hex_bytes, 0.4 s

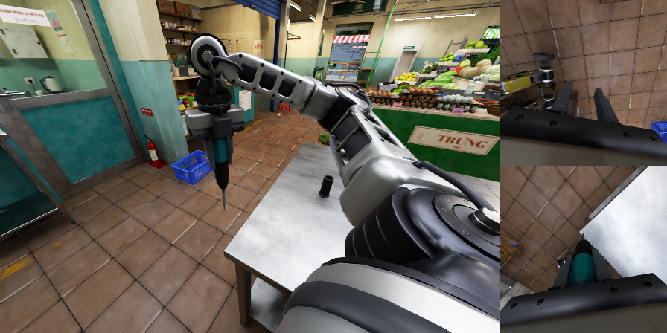R -71 209 349, 0 100 0, 87 0 49, 32. L -439 357 -48, 0 100 0, -64 0 77, 40. Base. Head -47 33. Camera 1287, 0 54 84, 100 0 0

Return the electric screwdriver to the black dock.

809A8A8287FE7FE92BFF5800800800800800800A2E800800800800800
